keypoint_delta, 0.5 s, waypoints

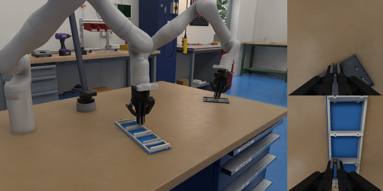R -10 360 948, 1 100 0, -88 1 -47, 6. L 436 362 1357, -29 90 -33, -76 0 65, 6. Camera 408, 0 26 96, 100 -1 0

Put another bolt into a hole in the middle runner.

R496502500495500484501500513 L500500500497500503503500497
